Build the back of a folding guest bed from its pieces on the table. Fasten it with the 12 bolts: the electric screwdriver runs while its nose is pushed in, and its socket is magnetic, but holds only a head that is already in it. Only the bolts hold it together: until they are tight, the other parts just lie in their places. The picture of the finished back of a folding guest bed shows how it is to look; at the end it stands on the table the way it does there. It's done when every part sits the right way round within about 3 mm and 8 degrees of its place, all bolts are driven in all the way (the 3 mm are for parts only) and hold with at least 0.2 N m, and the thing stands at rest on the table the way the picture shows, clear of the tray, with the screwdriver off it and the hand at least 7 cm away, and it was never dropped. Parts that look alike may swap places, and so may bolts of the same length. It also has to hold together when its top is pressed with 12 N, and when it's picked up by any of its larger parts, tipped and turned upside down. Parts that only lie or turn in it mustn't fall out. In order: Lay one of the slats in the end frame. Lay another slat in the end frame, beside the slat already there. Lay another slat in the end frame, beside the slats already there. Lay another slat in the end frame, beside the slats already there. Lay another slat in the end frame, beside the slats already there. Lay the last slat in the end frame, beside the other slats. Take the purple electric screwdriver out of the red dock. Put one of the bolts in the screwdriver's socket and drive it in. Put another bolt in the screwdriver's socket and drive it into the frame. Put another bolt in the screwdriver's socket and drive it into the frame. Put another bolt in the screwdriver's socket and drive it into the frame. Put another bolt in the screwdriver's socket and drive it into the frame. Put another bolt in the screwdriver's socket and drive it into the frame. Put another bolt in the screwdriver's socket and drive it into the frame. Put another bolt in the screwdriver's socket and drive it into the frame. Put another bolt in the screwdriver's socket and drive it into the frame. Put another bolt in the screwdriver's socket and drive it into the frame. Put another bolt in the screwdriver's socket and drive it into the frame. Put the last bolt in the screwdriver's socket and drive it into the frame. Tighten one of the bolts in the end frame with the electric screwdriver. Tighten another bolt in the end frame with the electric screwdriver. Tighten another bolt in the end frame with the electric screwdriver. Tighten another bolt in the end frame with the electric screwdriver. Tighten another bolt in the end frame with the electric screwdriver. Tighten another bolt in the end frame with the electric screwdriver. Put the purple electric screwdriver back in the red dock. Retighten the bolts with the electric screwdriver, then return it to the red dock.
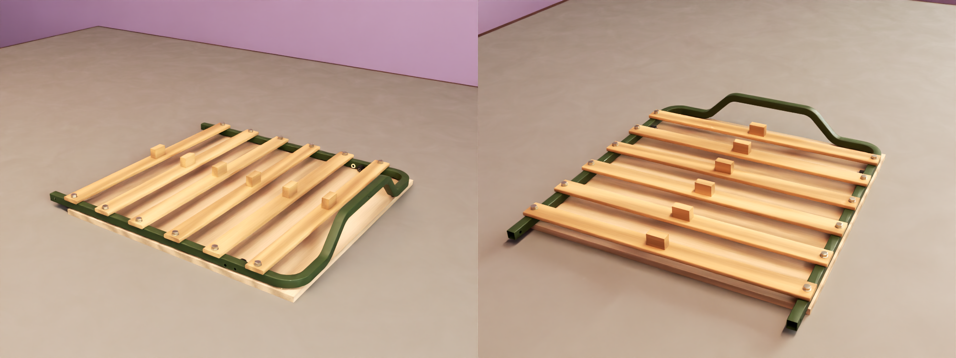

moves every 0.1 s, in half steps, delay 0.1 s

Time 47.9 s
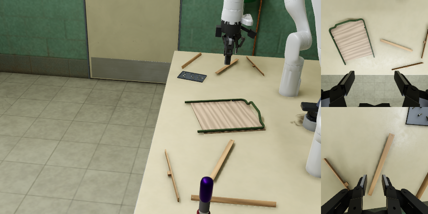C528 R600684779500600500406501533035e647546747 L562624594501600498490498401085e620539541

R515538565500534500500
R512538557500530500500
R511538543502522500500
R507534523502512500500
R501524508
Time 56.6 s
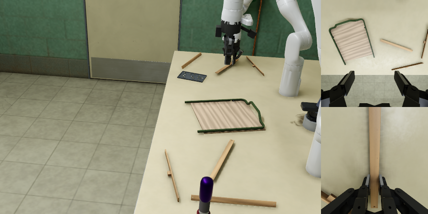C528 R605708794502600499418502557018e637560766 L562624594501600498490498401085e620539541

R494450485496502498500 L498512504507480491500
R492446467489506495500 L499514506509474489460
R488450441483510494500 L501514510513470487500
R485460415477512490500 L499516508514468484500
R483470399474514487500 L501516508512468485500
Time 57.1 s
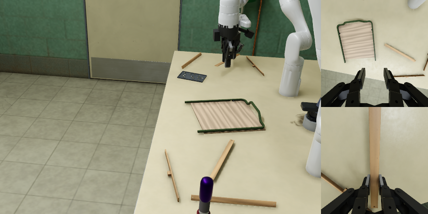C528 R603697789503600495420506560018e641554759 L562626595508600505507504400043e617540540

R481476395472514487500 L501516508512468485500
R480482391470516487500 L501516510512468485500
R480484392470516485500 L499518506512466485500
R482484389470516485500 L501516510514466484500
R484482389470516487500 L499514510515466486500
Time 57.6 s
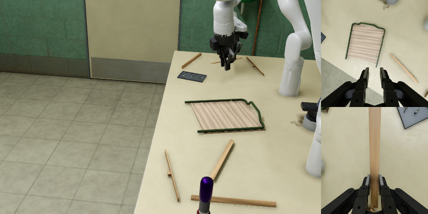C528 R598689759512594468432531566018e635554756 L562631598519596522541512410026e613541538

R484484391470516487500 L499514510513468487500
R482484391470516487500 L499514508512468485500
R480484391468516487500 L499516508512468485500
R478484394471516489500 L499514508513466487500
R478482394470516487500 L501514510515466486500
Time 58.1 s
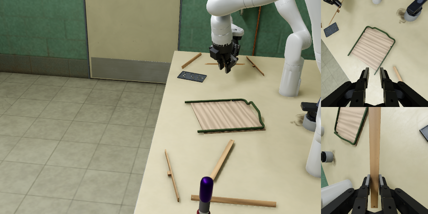C528 R594684729517581443447556564018e629557757 L562635601523589539568514428026e612542535

R478480392470516487500 L497514506515466486500
R480480391470516487500 L499516506512468485500
R480482392471516489500 L499514508512468485500
R478482394473516489500 L499516508512466485500
R477480396473518489500 L499516508512466485500
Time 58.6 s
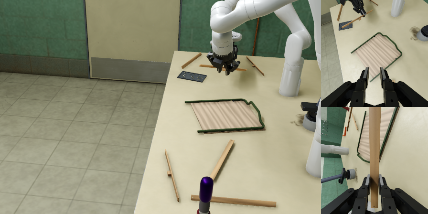C528 R588679700516561422463577553018e621563760 L562639603520581556588510454026e613541531

R478480394472518487500 L501516510512470483500
R479482396470518487500 L499516508512470481500
R479482396471518489500 L499516508512472479500
R479482398473518489500 L499516508511474475500
R479478398472518487500 L501516510511476473500
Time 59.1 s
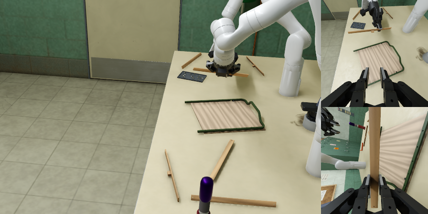C528 R583674674510540409478590537018e612573764 L561643605515572568598498480026e612542529

R481476397472518487500 L499516508511478471500
R483478399473518489500 L499516506511482469500
R483480403473516489500 L501516506510484467500
R483484413475516489500 L501514508512486466500
R486488425479514490500 L501514508510486467500
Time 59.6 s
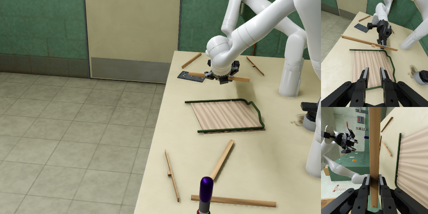C528 R577666644498513401495599513018e599592767 L561648608519559578595469499026e601547525

R490492445485510494500 L499514508510486467500
R494496464491506495500 L499514510510486467500
L499516506510486465500
R500500496 L501514508512486464500
R500500500500502500500 L499516508512486466500
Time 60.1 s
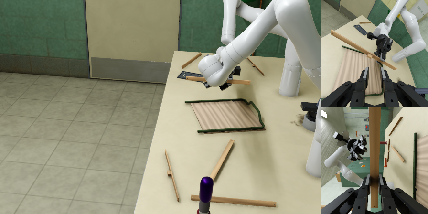C528 R574664630491501400501600501018e590607767 L561652610525544586580440507026e589556521

L501516508510488467500
L501514508510488467500
L499514508510486467500
L499516508510486467500
L499516508510486467500e465544490
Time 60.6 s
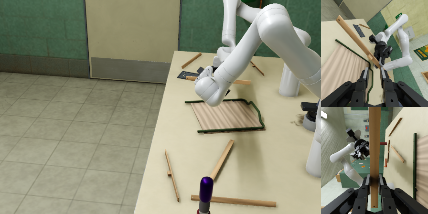C528 R574664630490501400501600501018e591607768 L561656612525526593556418508026e578567516

L499516508510486465500
L499514508510486465500
L499514508510486467500
L497514506510486467500
L499514508510486467500
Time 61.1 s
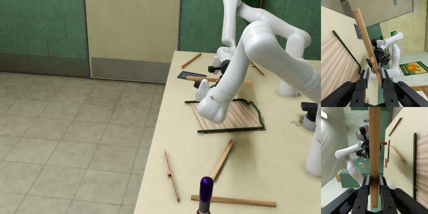C528 R574664630491501400501600501018e591607768 L560660614519510598526404505026e569579512

L497514512511486469500
L501512526507490475500
L502510536504492483500
L504504538503496492500
L503502530
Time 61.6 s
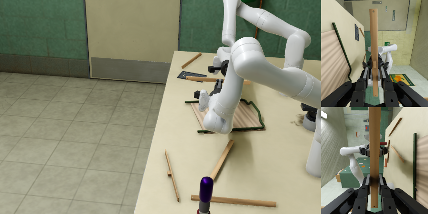C528 R574664630491501400501600501018e591607768 L560664620509499600501400499026e562591511

L502500516
L500500504
hold
hold
L500500500
hold
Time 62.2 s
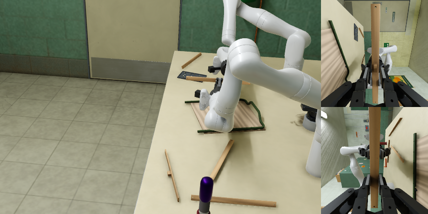C528 R574664630491501400501600501018e591607768 L560664624509498600500400498026e560592513

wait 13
L500500502
L501500510502500500500
L504498516504500500500
L504498520506500497500
L502498516
L501500510502500500500
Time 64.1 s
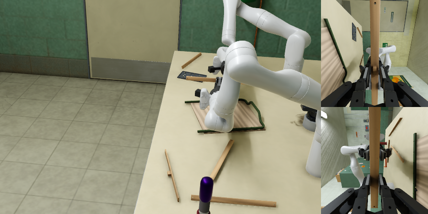C528 R574664630491501400501600501018e591607768 L561664627509495599499400496026e559594514

hold
hold
L500500500500500500474
hold
hold
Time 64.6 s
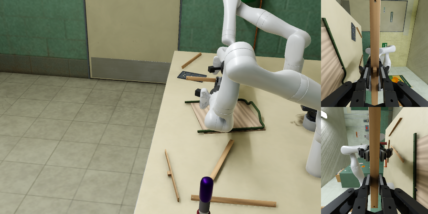C528 R574664630491501400501600501018e591607768 L561664628509495599499400495016e558595515

R500500500
hold
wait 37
R500500500500500500516
hold
hold
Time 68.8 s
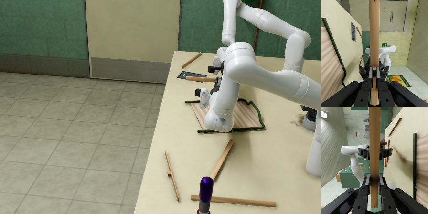C528 R574664630491501400501600501019e591607768 L561664628509495599499400495007e558595515

hold
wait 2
R500500502
R502500514
R503500532500500500492
R502502556504502496500
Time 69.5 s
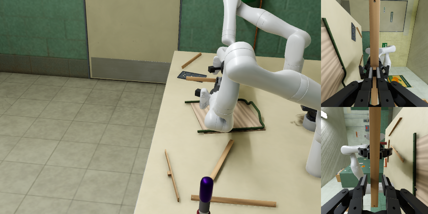C528 R575664632491501400501600501034e591607768 L561664628509495599499400495007e558595515

R498504575505502491500
R491506583510506483500 L504502500496502502500
R485510584516510476500 L510504501493506507500
R483514582519510472500 L515508504489510511500
R479518581519510470500 L519512506484514516500
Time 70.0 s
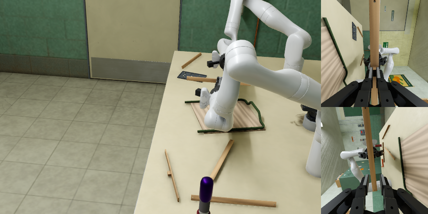C528 R573666651486510401513599508026e604593774 L562664628511498599501400497007e559593516

R476516579519512468500 L525516507480516518500
R477516581521512468500 L527516509478518520500
R477514581521512470500 L527520511476520523500
R478514579521512470500 L525520511474520523500
R478514579519512470500 L525518511476518523500
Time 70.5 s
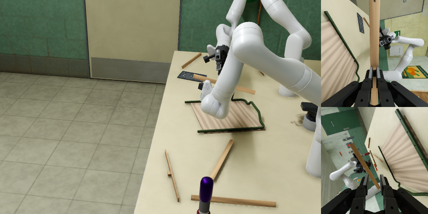C528 R568670673481532407542588522026e615573766 L568668630524518595519403514007e564581525

R479514581519512468500 L525516509476518523500
R479518583521512468500 L527518509476518521500
R481518581521510470500 L525518509474518521500
R483520580521512470500 L525518511476520523500
R481518581521514470500 L525516509476520523500
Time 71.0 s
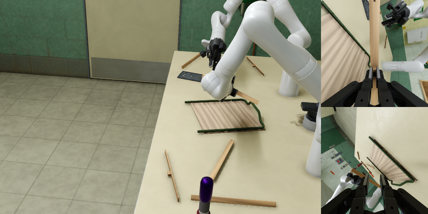C528 R563675695483553417568567529026e617564756 L575673633534544583541414529007e573568539

R481518581521516472500 L527518507476518523500
R481518585521516472500 L525518507476518523500
R479520587521520474500 L525518507474518523500
R477520585521522476500 L525516509474518523500
R475520583522524480500 L527516509476518523500
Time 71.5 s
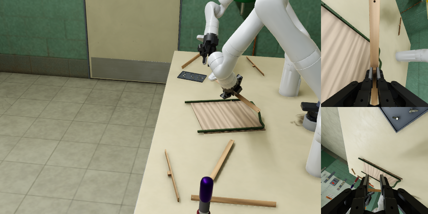C528 R559680718487571431587541526026e614562750 L582678635535567565564432536007e585558553

R475518585522524480500 L525516509476520523500
R477516585522526482500 L525516509476520523500
R479512581523528485500 L525516509474518523500
R478512579523530487500 L525516507474518523500
R479514581523530485500 L525516507476518523500
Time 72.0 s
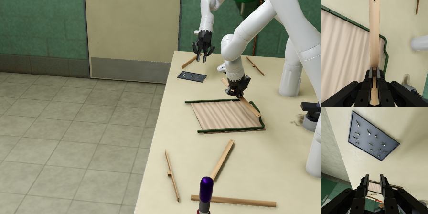C528 R553684741486585449597521510026e610563746 L589683637529586543582455536007e599552568

R481516581521528486500 L525518507476518523500
R483518580521528486500 L523520510476520523500
R481516583523528485500 L523518512474520523500
R480516579523528485500 L525520509474518523500
R480516579523528485500 L525522507476518523500
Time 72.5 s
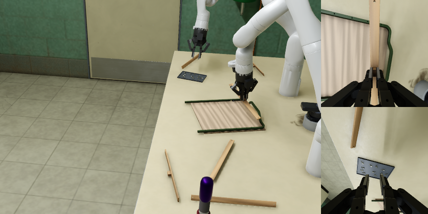C528 R548688764487595470599509486026e603566743 L595687640516597519594479527007e614551583

R480516579523528485500 L523526504480516520500
R478514579523528485500 L516536502486512516500
R480516579523528487500 L508544503491506509500
R483520568519526488500 L504544500494502505500
R486522556515520490500 L502534500
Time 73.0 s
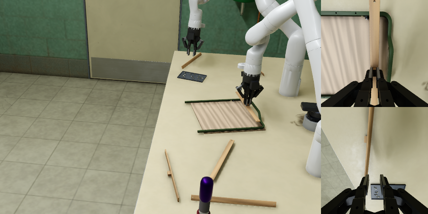C528 R543692785495600492592502461026e593575740 L600695642502600503599498517007e626555597

R492524533510512495500 L502520500
R498526514506506497500
R498518502
hold
hold
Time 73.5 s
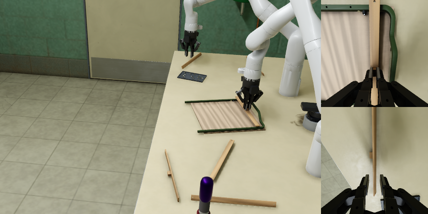C528 R541698793500600500587500451026e587582740 L600700642501600502599499517007e625558600

hold
hold
R500500500
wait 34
R500506500 L500502500
R500518498 L500504498
R501532494 L502506498
R501538494500498500500 L502506498
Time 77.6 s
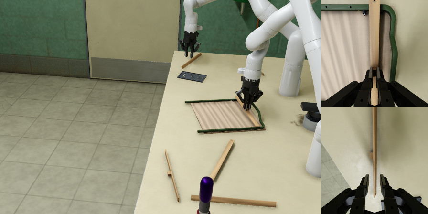C528 R541699793499600500587501451026e587583740 L600700642501600502599499517007e625558600

R500534498 L500506500
R502528502 L500504500
R502520502 L500502500
L500502500
L500504500
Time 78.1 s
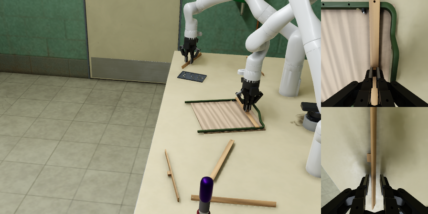C528 R541708793500600500588500452026e585586741 L601702641501600502599499517007e625558601

hold
R500500500500500500474
hold
hold
hold
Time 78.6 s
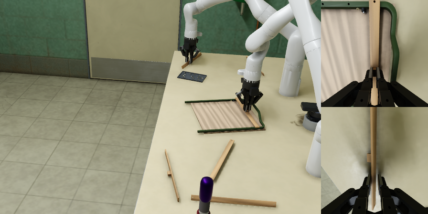C528 R541708793499600500588501452005e585586741 L601702641501600502599499517007e625559601

hold
hold
hold
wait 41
R500496500
R500482500
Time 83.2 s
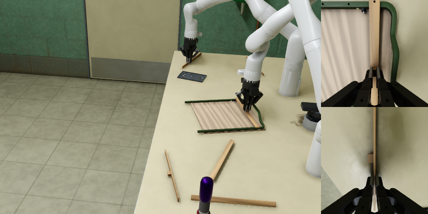C528 R541708793499600500588500452003e585586741 L601702641501600502599499517007e625559601

R502466496
R502450486498496502500
R507446471496490502500
R509448451492480505500
R515462430490474505500 L500502500500500500519
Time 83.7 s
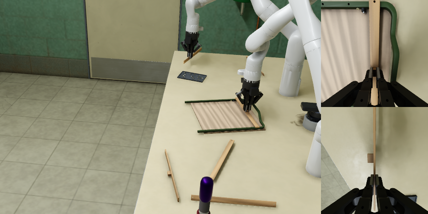C528 R542697789497600498590502457003e588579739 L601702641501600502599499517007e625559601

R521478419488470505500
R521482415489468507500
R521482413487466507500
R519482411487466507500 L500494500
R521482413487466507500 L500480500
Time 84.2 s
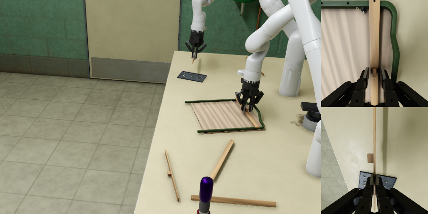C528 R547691766493599487599505485003e598566734 L601702641501600502599499517026e624559601

R521482411487466507500 L498464500
R521482411487468507500 L494450501502496498500
R522484409487468507500 L490444497505488493500e504472461
R523486411489466507500 L480446498511480491500
R523486411489466509500 L474456497513474489500
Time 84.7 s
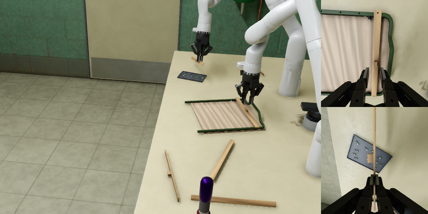C528 R552687744492596474599511512003e607557731 L600692641503600504598496521026e626554595

R523484411487466511500 L467464495514470484500
R525484413487468511500 L467470495514470484500
R525482413487468513500 L465472494516470484500
R524482409487468513500 L467472495516470484500
R523484411490470515500 L463472496516468484500
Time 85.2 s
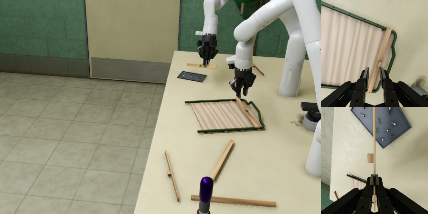C528 R559682718493592461587525543003e615552728 L590682640513597521586479546026e619549583

R521486411490470517500 L468472497516468484500
R519484411488470519500 L465472494515468486500
R519482411488472519500 L465472494517470486500
R519484413488472519500 L465472496516470484500
R521486413488472519500 L463472494516470484500
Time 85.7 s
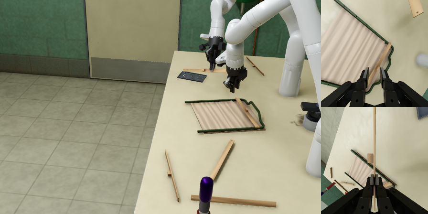C528 R563678696490587451569541560003e622547726 L582675639516591537568462563026e613547573

R521486413488472519500 L465470494516470484500
R521486411488472521500 L465472492516468484500
R523486411488472521500 L467474493516470484500
R523484411488472521500 L465472496517470486500
R523482413488472519500 L463472494515468486500
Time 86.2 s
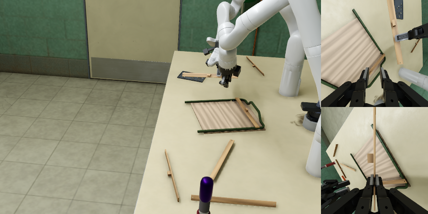C528 R570674670490579439539560570003e624546727 L572666637515581556539443572026e608546564

R523482415488474519500 L465472496515470486500
R520484423490476517500 L465472496517470486500
R517488436492480515500 L468476499515472486500
R511490455493484511500 L477494511511480491500
R509494471495490507500 L490510521507488493500
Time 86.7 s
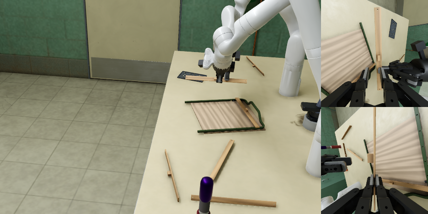C528 R575670649493572431512569571003e623547727 L563659636507572569512430571026e607546558

R502496486 L498520522
L498516518502496500500
L501510512
hold
hold
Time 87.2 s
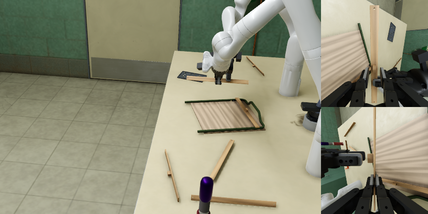C528 R575670646493571429509571570003e622548728 L562663640506570572507428569026e603548559

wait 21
L500504504
L501512510500502500500
L504516516
L503516514e494508519
L503508510500500498500
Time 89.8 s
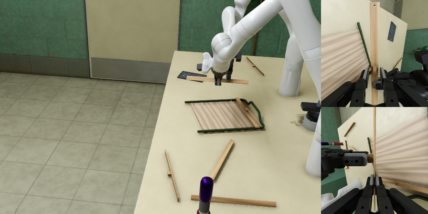C528 R575670647493571429509571570003e621548728 L562665642506570571507428569026e601549560

hold
L500500500
hold
L500500500500500500474
hold
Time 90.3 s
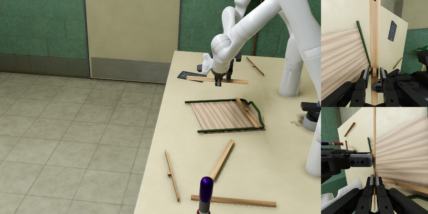C528 R575670647493571429509571570003e621548728 L563666643507570571507428569026e601550563

hold
hold
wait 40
R500500500500500500520
hold
hold
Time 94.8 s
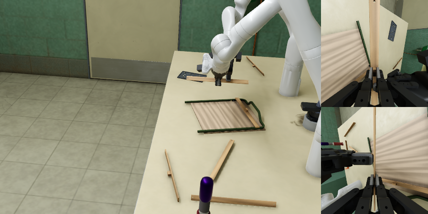C528 R575670647493571429509571570003e621548728 L563666643507570571507428569007e601550563

hold
hold
hold
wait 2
R501496506
R504486516
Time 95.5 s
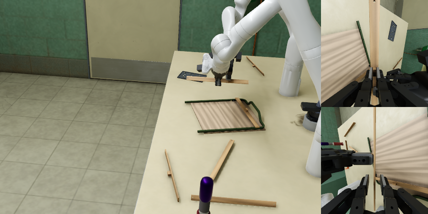C528 R575670647493570429509571570026e621548728 L563666643507570571507428569007e601550563

R506478534
R511472549502504498500
R521480568506510495500 L502502500498502502500
R535494583509516493500 L506506499496506504500
R544510590511522489500 L510508499493514507500
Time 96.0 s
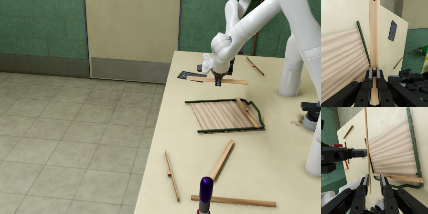C528 R579664660491573432514569571026e632543727 L563667643507570571508429570007e601550563

R550520589511524487500 L514514497489522509500
R552524589513524487500 L520518496485526512500
R550526589515524488500 L524522495483530514500
R548526591515526488500 L524520497484532516500
R546524592515526486500 L524522495484532516500
